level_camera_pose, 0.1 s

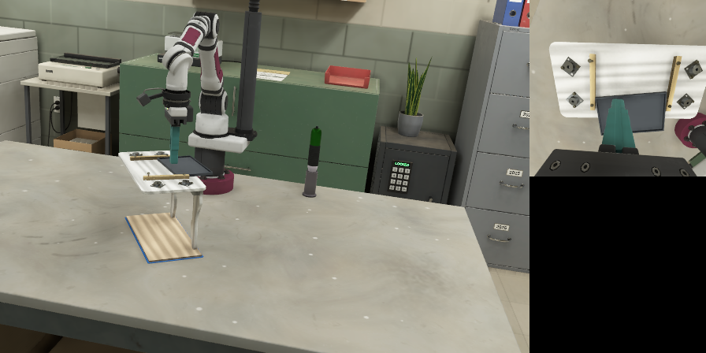R -190 442 1396, 0 100 2, -34 -1 94, 0. Camera 669, 3 32 95, 100 -9 0
R452611599500600502466499594000

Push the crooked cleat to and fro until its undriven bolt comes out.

R448611589499600501456499590000
